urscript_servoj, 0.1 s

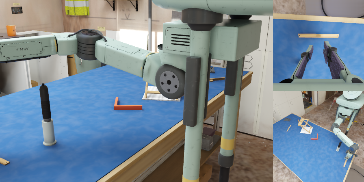R joints 2 103 -95 70 -76 90 -26, 746 340 107, -1 -1 -100, 100 5 -1, 32. Torso joints 616. Base. Camera -197 788 529, 57 -76 -32, -81 -59 -1
servoj([0.0369, 1.7905, -1.6632, 1.2276, -1.3272, 1.5664, -0.4469])
rq_move(186)
set_torso([0.616])
set_base([0.000, 0.000, 0.0000])

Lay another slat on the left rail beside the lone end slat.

servoj([0.0076, 1.7393, -1.6986, 1.2071, -1.3664, 1.5127, -0.4376])
set_base([0.000, 0.000, -0.0001])
